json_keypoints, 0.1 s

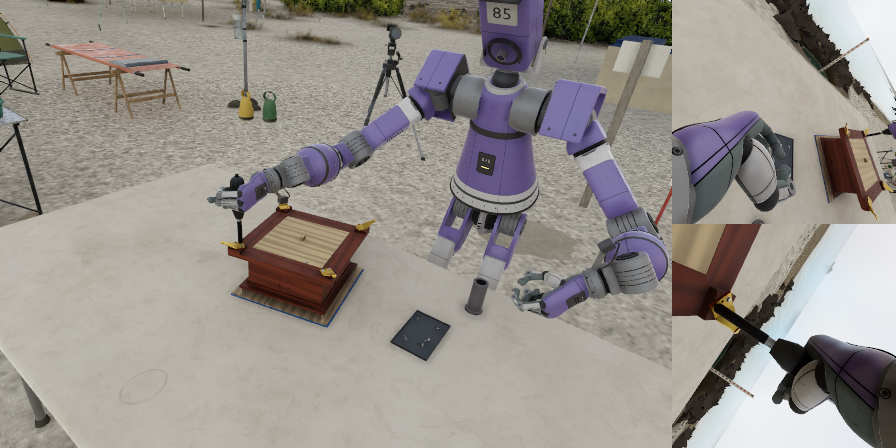R 745 -415 270, 62 -78 -11, 77 63 -7, 0, tips 12 50 118, 20 32 117, 7 41 73, -10 38 70. L 462 249 202, -18 -95 -28, -85 0 53, 3, tips 18 -34 106, 18 -60 108, 6 -43 74, -10 -40 66. Base. Camera 1339 376 763, -71 -50 -49, -61 79 7
{"right": {"points": [670.1, -321.4, 283.5, 736.8, -420.9, 271.1, 752.3, -408.3, 269.6], "thumb": [11.8, 50.5, 117.8], "index": [20.2, 32.2, 117.0], "middle": [6.7, 40.7, 73.1], "ring": [-9.9, 38.2, 70.3]}, "left": {"points": [483.2, 362.3, 235.3, 452.3, 249.0, 208.3, 471.7, 248.9, 196.1], "thumb": [17.6, -33.8, 106.2], "index": [18.4, -59.9, 107.7], "middle": [6.0, -43.5, 74.2], "ring": [-10.1, -40.2, 65.8]}, "base": [0.0, 0.0, 0.000]}

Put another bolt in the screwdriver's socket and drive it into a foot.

{"right": {"points": [669.9, -321.1, 277.7, 736.6, -420.7, 266.4, 752.1, -408.2, 264.9], "thumb": [28.5, 69.7, 106.3], "index": [22.3, 23.9, 111.8], "middle": [6.9, 41.0, 70.1], "ring": [-9.8, 39.2, 64.9]}, "left": {"points": [483.8, 362.1, 235.0, 452.9, 248.7, 208.2, 472.3, 248.6, 195.9], "thumb": [18.0, -33.9, 106.5], "index": [17.8, -60.4, 108.4], "middle": [5.7, -43.9, 73.7], "ring": [-10.1, -40.2, 65.9]}, "base": [0.1, -0.1, 0.000]}
